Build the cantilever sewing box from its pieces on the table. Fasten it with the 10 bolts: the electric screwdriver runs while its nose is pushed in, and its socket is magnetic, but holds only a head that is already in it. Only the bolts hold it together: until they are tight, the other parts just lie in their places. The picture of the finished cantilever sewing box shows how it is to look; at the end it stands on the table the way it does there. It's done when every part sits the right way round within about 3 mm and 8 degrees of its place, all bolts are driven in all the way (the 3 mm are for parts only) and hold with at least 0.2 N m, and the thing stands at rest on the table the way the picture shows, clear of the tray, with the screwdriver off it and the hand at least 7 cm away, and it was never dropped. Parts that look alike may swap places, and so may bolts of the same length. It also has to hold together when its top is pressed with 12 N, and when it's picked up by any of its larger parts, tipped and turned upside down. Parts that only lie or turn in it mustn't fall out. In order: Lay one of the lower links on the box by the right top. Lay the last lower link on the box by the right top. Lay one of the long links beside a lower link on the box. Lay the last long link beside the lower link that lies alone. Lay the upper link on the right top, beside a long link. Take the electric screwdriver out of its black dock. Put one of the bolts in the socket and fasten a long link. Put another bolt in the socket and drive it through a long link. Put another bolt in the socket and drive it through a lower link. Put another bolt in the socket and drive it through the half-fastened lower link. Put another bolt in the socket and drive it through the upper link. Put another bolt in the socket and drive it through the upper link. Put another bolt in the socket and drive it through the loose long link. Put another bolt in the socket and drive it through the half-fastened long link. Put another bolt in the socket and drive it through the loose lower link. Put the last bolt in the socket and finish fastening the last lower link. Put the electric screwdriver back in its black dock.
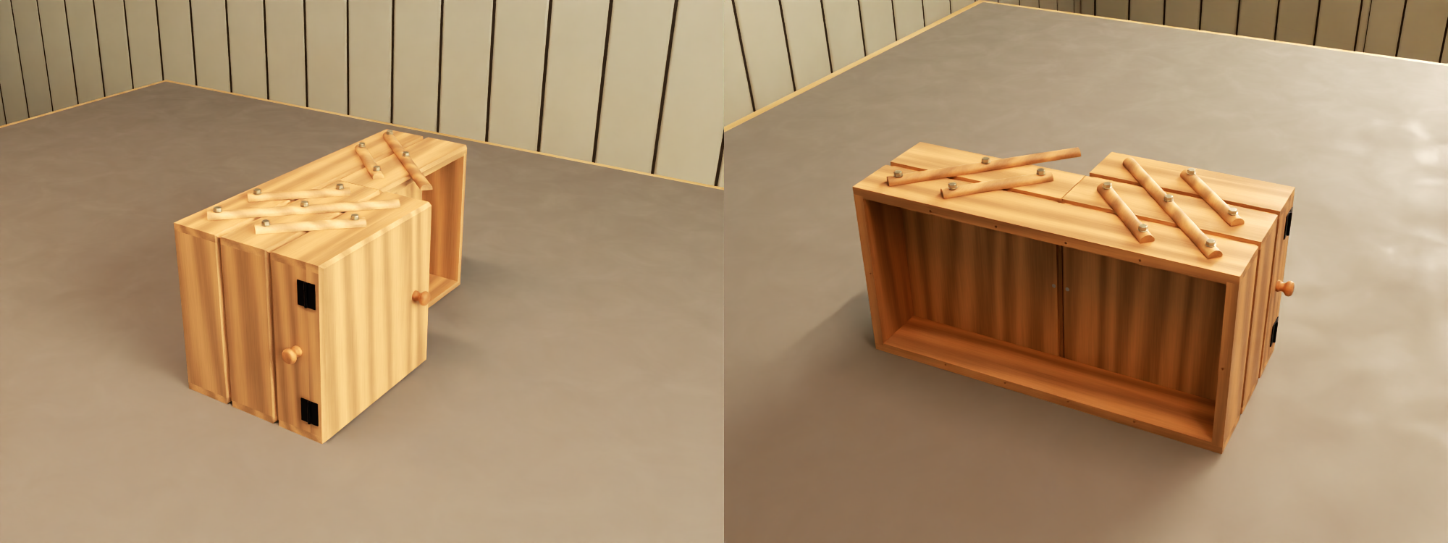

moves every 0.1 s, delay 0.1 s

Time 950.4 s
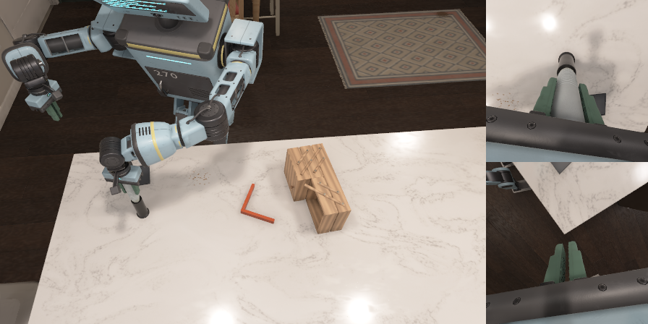C553 R327719469500600499473499404007e293692533 L398748409500600500401500516032e471686434

hold
hold
hold
L500498500
L500494500
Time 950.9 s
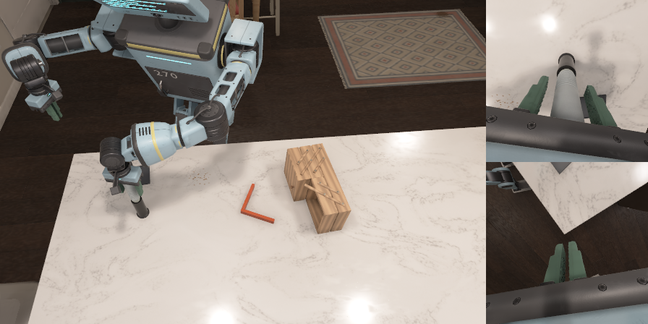C553 R327719469500600499473499404007e293692533 L398749408500600500401500516056e471686434

L501487500
L501480501e502486500
L500473501
L499466500
L499464500
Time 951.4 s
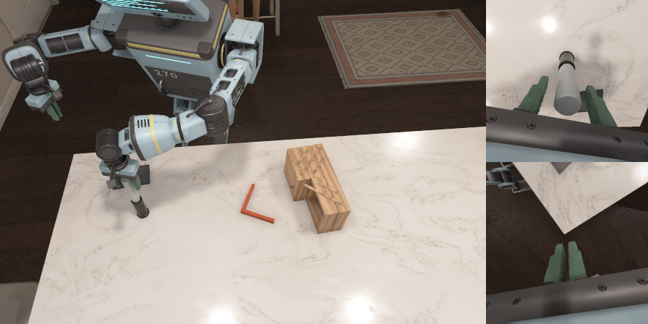C553 R327719469500600499473499404007e293691533 L398738409500600499401500516056e471681434

L500461500
L501467500
L500473499
L499482500
L499489500
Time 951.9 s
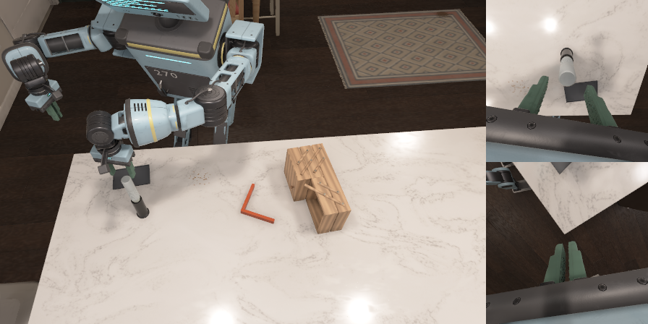C553 R327719469500600499473499404007e293692533 L398721409500600500401500517056e471672435

L500494499
hold
L500500500
hold
hold
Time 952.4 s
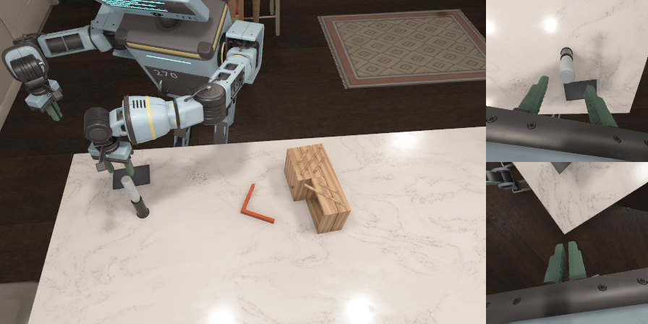C553 R327719469500600499473499404007e293692533 L398718408500600500401500517056e470670435

hold
hold
hold
hold
hold
